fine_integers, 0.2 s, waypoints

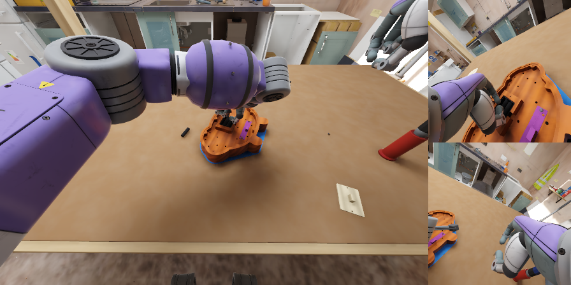R 482 -290 1033, 0 0 -100, 94 -34 0, 8, tips 18 31 106, 18 63 108, 6 43 74, -10 40 66. L 591 -49 812, 4 7 -100, -77 -64 -7, 0, tips 17 -36 107, 18 -58 108, 7 -43 74, -10 -40 66. Base. Head 0 50. Camera 203 0 1149, 64 0 -77, 0 -100 0
48213,-28979,103312,-25699,-18048,8,775,1779,3052,10591,1763,6339,10798,610,4315,7404,-968,4049,6557,59118,-4933,81239,-27723,13032,-61,0,1729,-3643,10654,1842,-5770,10807,660,-4325,7423,-971,-4045,6591,0,0,0,0,8713

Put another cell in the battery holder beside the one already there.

48123,-28952,103309,-25695,-18046,2,660,1779,3116,10605,1766,6355,10708,605,4329,7401,-967,4001,6507,59015,-4662,81221,-29379,8935,-50,0,1721,-3657,10656,1800,-5773,10831,656,-4327,7438,-969,-4047,6565,1,50,0,0,8709
